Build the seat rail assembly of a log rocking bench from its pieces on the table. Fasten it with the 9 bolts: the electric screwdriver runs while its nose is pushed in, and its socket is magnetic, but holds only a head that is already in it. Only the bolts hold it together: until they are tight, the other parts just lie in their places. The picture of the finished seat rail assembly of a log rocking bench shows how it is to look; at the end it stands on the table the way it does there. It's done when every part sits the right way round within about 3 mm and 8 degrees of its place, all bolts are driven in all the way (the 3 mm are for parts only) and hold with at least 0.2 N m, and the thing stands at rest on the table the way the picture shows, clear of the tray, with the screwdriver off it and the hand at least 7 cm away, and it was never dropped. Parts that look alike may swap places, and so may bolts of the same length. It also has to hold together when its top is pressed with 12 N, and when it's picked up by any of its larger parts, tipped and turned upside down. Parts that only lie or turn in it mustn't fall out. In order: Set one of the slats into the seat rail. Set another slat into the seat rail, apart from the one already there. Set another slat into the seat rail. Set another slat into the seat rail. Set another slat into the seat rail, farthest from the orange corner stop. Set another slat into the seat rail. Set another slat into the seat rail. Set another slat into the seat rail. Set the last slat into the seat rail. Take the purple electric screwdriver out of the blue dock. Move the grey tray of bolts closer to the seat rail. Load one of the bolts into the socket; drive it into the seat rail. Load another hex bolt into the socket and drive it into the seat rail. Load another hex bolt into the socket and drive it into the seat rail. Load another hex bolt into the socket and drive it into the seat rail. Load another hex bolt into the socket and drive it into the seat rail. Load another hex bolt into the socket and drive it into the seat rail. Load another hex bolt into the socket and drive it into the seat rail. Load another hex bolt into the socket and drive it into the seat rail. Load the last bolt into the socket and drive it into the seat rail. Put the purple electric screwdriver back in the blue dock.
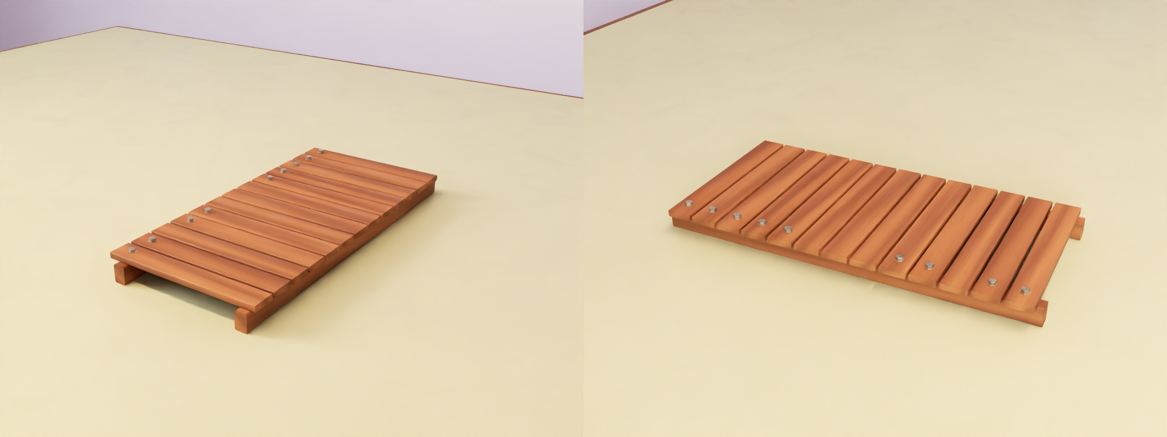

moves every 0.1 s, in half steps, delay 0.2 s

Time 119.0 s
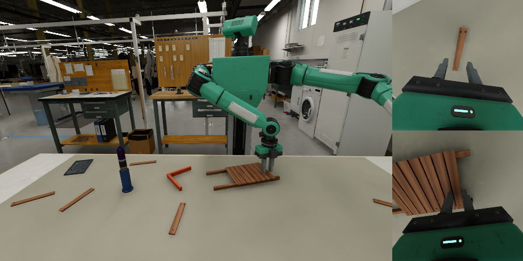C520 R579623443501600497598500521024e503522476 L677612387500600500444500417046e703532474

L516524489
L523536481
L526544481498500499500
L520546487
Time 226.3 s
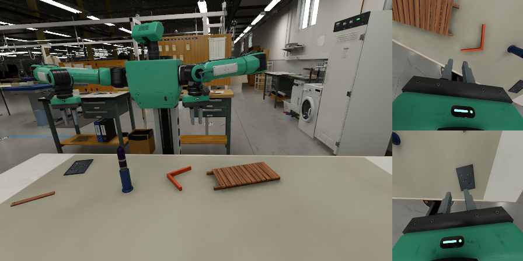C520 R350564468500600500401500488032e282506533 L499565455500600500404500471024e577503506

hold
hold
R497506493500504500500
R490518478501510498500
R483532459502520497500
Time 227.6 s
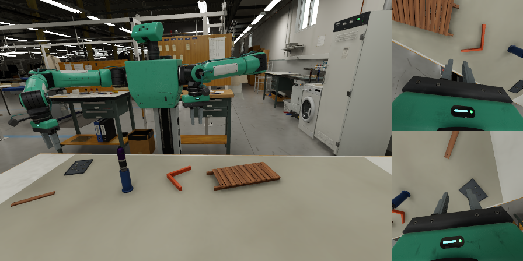C520 R338587439505600504413502550046e291514517 L499565455500600500404500471024e577503506

R464562418497554508500
R468562423496546507500
R472560435496538507500
R481558455494528506500
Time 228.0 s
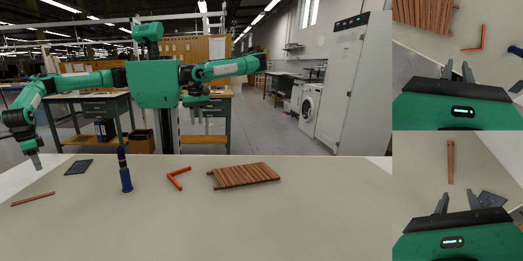C520 R330600422503600503439500579046e300521506 L499565455500600500404500471024e577503506

R490552478495516504500
R497538493498508503500
hold
hold
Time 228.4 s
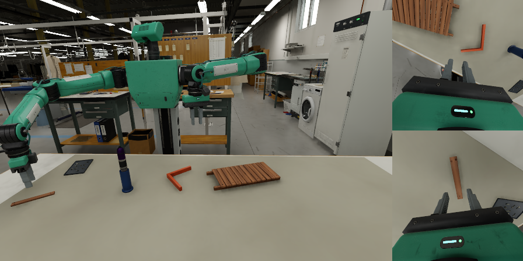C520 R328611415500600501451499587046e306527501 L499565455500600500404500471024e577503506

R499498502
hold
hold
hold
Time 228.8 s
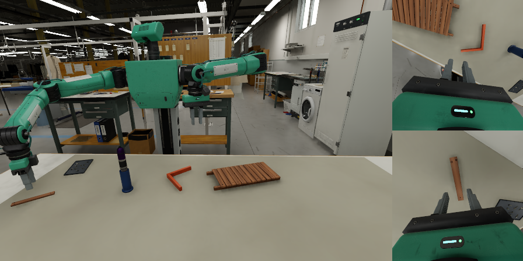C520 R328612415499600500451499587046e306527501 L499565455500600500404500471024e577503506

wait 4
R496504500498500499486
R484516495
R475530491
R469542485
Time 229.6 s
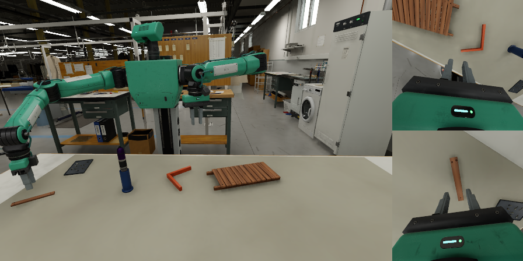C520 R327613414500600500451500587032e306528501 L499565455500600500404500471024e577503506

R470548488
R481548493
R489540498497502501500
R497530501
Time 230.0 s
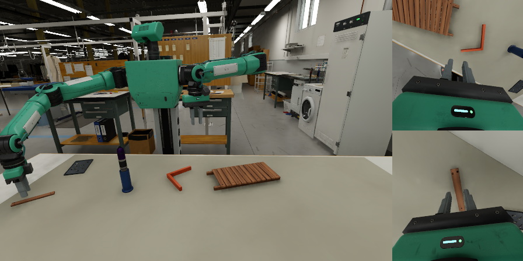C520 R321622412500600500451500587032e311535498 L499565454500600500404500471024e577503506

R496516502
R499506502
hold
hold
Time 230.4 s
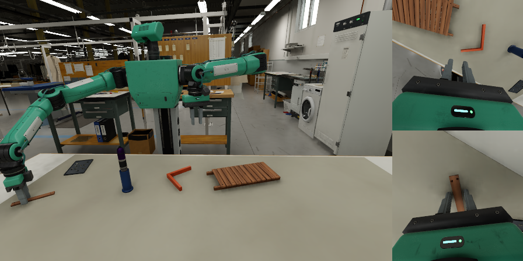C520 R320628411500600499451501587032e312537498 L499565455500600500404500471024e577503506

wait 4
R501498503500500500468
hold
hold
hold
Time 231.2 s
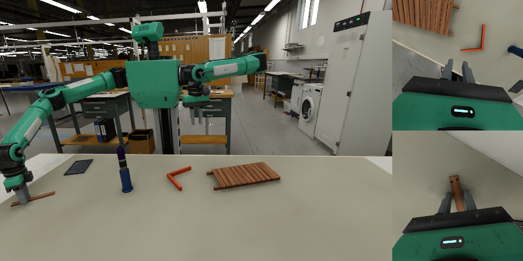C520 R320628411500600499451501587020e312537498 L499565455500600500404500471024e577503506

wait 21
R501488503 L493498503501504503500
R501468503 L481498505503512507500
R504444505501500494500e490470501 L467498503504520512500
R514424511503498483500 L455496505505528519500
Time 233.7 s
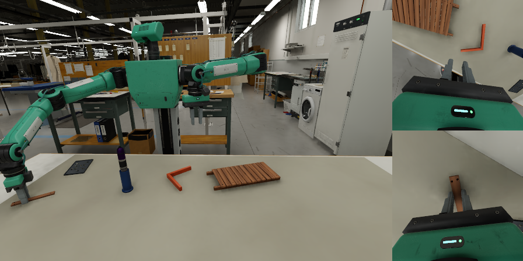C520 R320627411500600499451501587020e311536499 L498565455499600501404499473024e577503505

R537420523506498471500 L449496506504534524508
R566432538511498460500 L448496508503538525500
R590446549513498452500 L446496507501540529500
R601460553515498446500 L449496506502540532500e491514488
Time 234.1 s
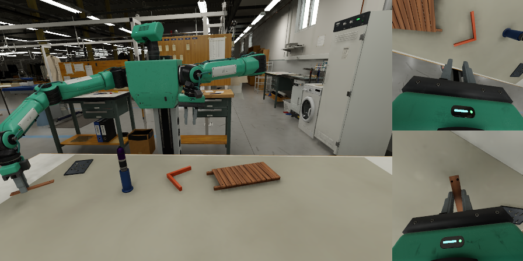C520 R325612414514599502451505587020e305530503 L489564455486599506401486494032e575505502

R605466558517500442500 L450496504499540532500
R604468560521502440500 L450496504496536533500
R605464558524504439500 L451496507495536535500
R603464557526506439500 L454494506492534535500
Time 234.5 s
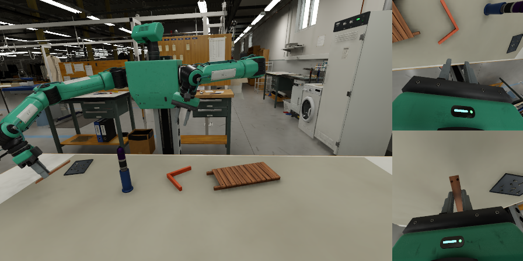C520 R346604425550586513454514588020e300535508 L478564456467593513409464523032e574509500

R602464556529508438500 L452494505489532536500
R602464556532512437500 L449494506487532537500
R602462556535514439500e505556522 L449494506486530538500
R599462557537514441500 L449494506483526539500
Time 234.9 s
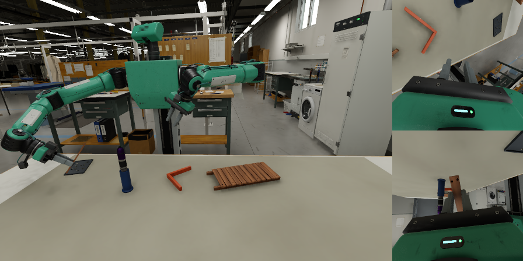C520 R368597437582553523465514593020e299545513 L467563457448583519430446546032e573516499

R594464554539516444500 L449492506481524538500
R594466554542518448500 L446492504477522540500
R590464551543518454500 L442490502476518539500
R590466551542518458500 L439492504471514539500e487540490
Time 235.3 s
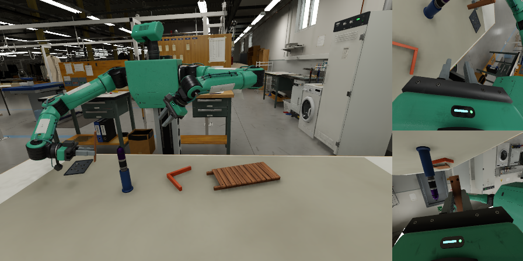C520 R388589448597510521479499598020e299557519 L456562458431569521457437565032e572523498

R590468549542516463500e510552530 L436492505471510536500
R591470547542516467500 L436494505471508531500
R589470543539514472500 L441496504474504526500
R583474537533512478500 L448504503478502520500
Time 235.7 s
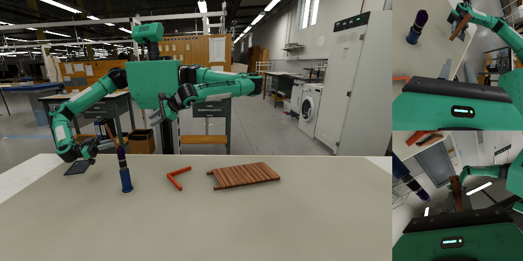C520 R407582458597477507487474596020e301568526 L443560458416552517481444581032e569531496

R573474527526508485500 L458506502484500514500
R557478514515504491500 L467508503
R539484505508502495500 L478508505
R518490502
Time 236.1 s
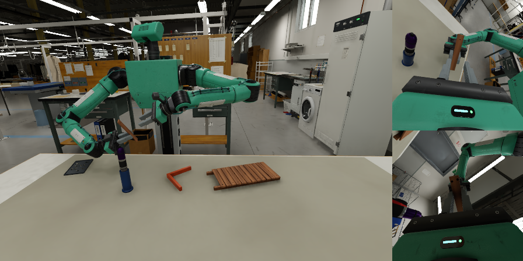C520 R424576465593463493489455589020e306576529 L432561458410542512490454588032e565537493

R504496500
hold
L499498502
hold
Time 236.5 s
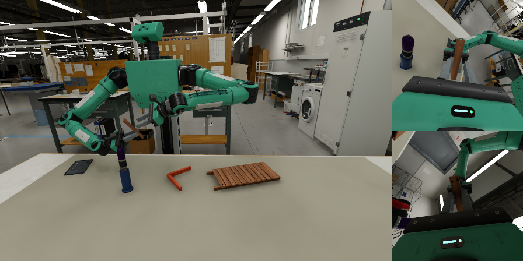C520 R428575465592462492489453588020e307577528 L430562459410542511489454588032e564537492

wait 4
L498498503
L491504504
L480508506
L474512505500498500500
L474512505
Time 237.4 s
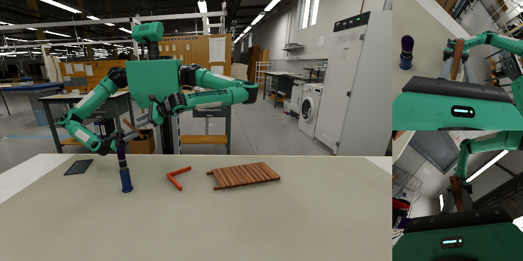C520 R428575465592462492489454588020e307577528 L429563459410542511489454588032e563537491

L478510505
L483508504e485496486
L488504504
L493502503
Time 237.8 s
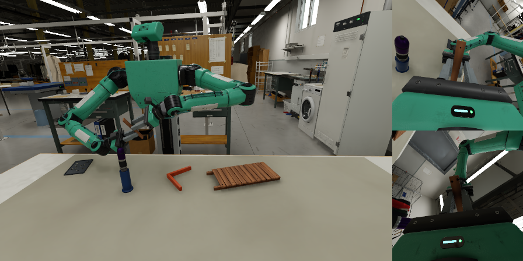C520 R428575465592462492489454588020e307577528 L424566459410542511489454588032e559538488

L496500502
hold
hold
hold
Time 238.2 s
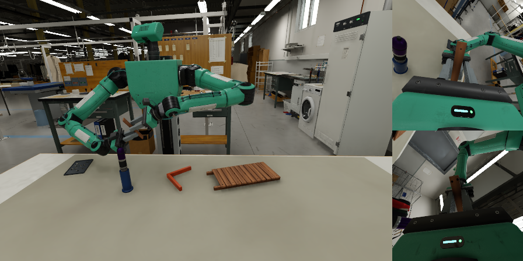C520 R428575465592462492489454588020e307577528 L422566460410542511489454588032e559537487

hold
hold
L501498503500500500468
hold
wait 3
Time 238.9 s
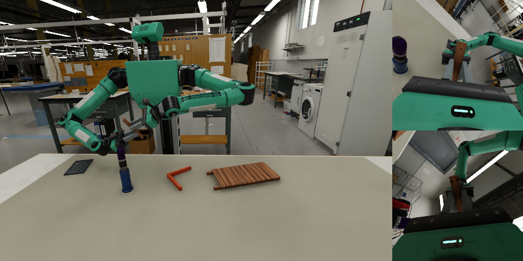C520 R428575465592462492489454588020e307577528 L422566460410542511489454588019e559537487

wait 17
R501498503500500500515
R501498503500500500513
hold
hold
hold
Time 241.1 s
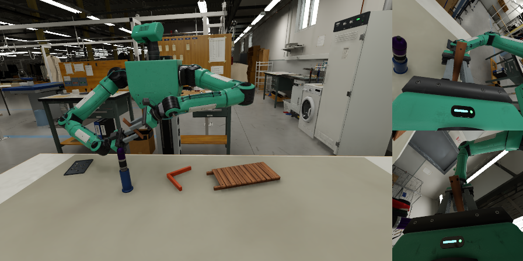C520 R428575465592462492489453588033e307577528 L423566460410542511489454588019e559537488

hold
R493500503 L506498501501500498500
R478508505 L523496498502498497500
R461514506494500501500 L540498492504496493500
R450518509483496504500 L558510486507494488500
R442516514470488507500 L571524481511490483500
R437508515456482510500 L580534477515486476500
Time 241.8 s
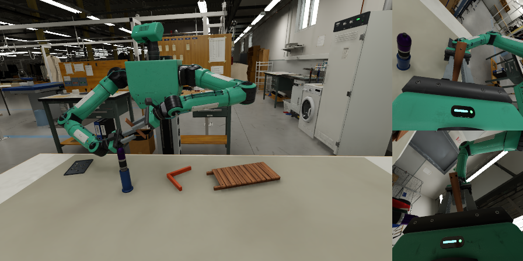C520 R422577466592462493489456589033e303575531 L429567458411545510485452586019e563536491

R432500514444476515500 L587538474517482473500e530466523
R434494515439472519500 L591540472519480469500
R438488516437472522500 L591540472520476468500
R439486514438470525500 L592540473520472463500
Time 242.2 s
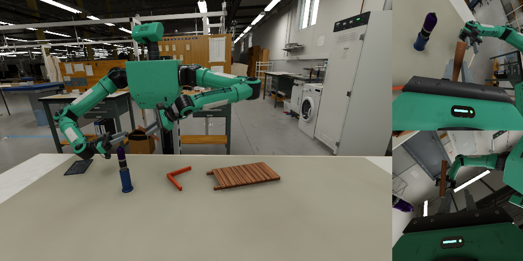C520 R408579468595473517478486597033e299567527 L446574453419559506467447578019e571530497

R443488512440470529500 L591542474520470463500e511464512
R444488510442472532500 L592542473519466462500
R444488507443472535500 L593542471519462462500
R444492507445472539500 L595542472517460461500
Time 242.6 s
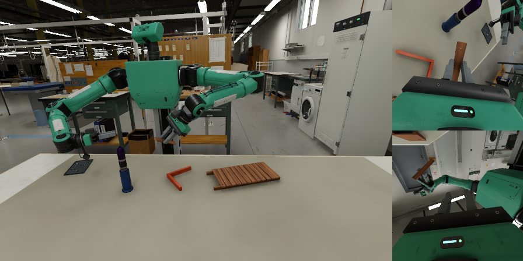C520 R396577471590504543458522588033e295552523 L465583446436577502439448560019e574522501

R442488502448476543500 L595538472517458461500
R441488501448478546500 L595538472514456462500e497480493
R439486500449480548500 L594540474513456463500
R436482500452484550500 L595538472511456464500
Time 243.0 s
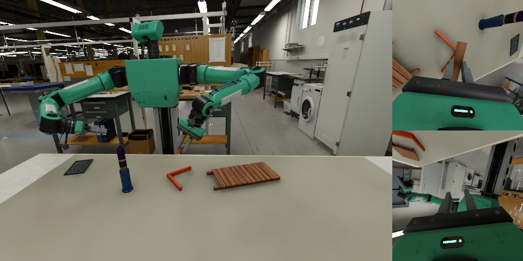C520 R385575471577541549437536569033e292542522 L483591441457590497415460535019e576520502

R433478498455488554500 L592538473508458465500
R431480497456492555500 L589542475506462468500e488496485
R427476492456494555500 L580550477504464472500
R424474493459500555500 L559556485502470478500
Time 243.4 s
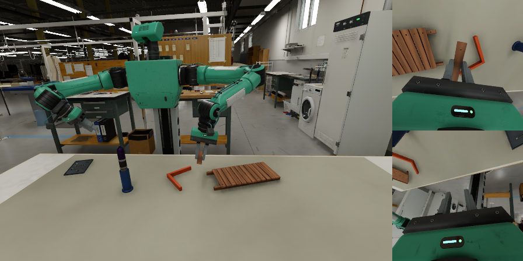C520 R370571470544584531415527546033e286527526 L506601434486599495401486499019e575518501

R428474495464504551500 L536560492501478484500
R438474497473504540500 L515554498501490491500
R453480499483504527500 L502538501
R477488500492502514500 L499518502
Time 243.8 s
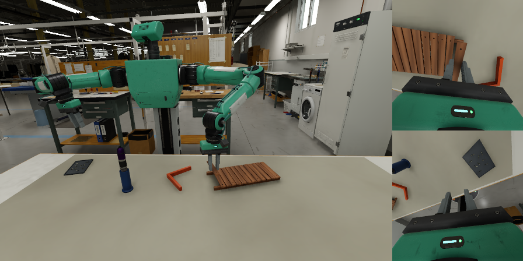C520 R354566469509599505409506542033e283520531 L517613431501600496402500480019e572521498

L499504502
R501498503
hold
hold
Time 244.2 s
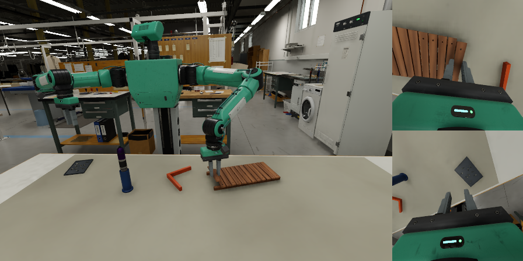C520 R350564468500600500409500542033e282519532 L517617431502600496402501480019e571522497

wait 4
L499502502500500500506e494496491
Re502498497 L499508502
L499512502e493506493
L500512500
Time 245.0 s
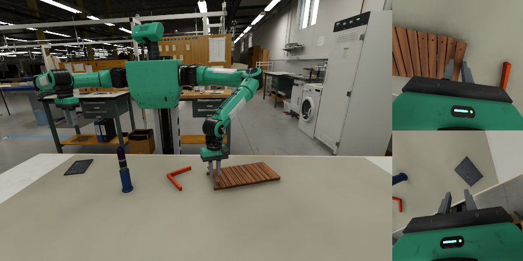C520 R350565468500600500409500542033e282520532 L517618431502600496402501480019e571521496

L502518504500498500500
L501508498
L500508500
L499504502
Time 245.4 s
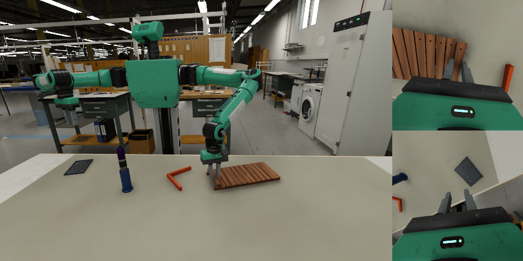C520 R350564468500600500409500542033e282519532 L517621430501600496402501479020e570523496

L501502503
L501504503
hold
hold
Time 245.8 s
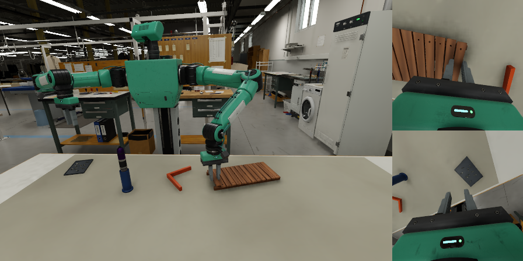C520 R350564468500600500409500542033e282519532 L517622430501600496402500479020e570524496

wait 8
L501500503498500499515
L501500503498500499504
hold
hold
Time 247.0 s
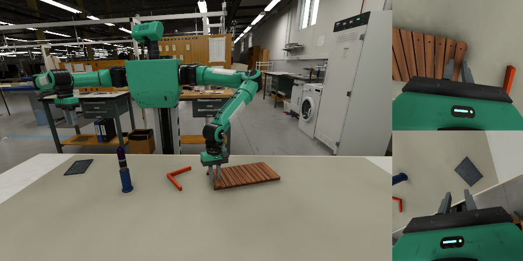C520 R350564468500600500409500542033e282519532 L517623430502600496402501479030e570524496

hold
hold
hold
hold
L499498502
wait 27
L499496502
L501478503
L501456503
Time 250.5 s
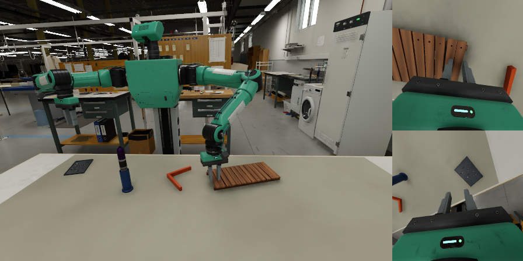C520 R350564468500600500409500542033e282519532 L517623430502600495402501479024e570524496

L494432501499504502500
L482422503500506500528e503468502
L456420499500508500500
R499500502 L430428494500510500500
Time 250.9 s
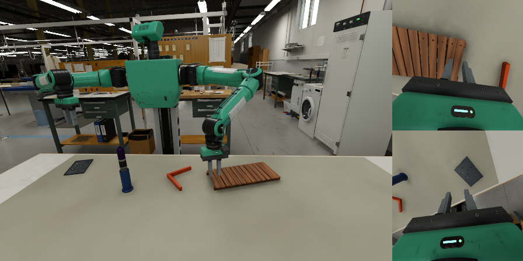C520 R350564468500600500409500542033e282518532 L516612431501600495402500481024e572519498

L414438494500514500500
L407446494500516500500e451476453
L403452496500516500500
L401454497502516501500
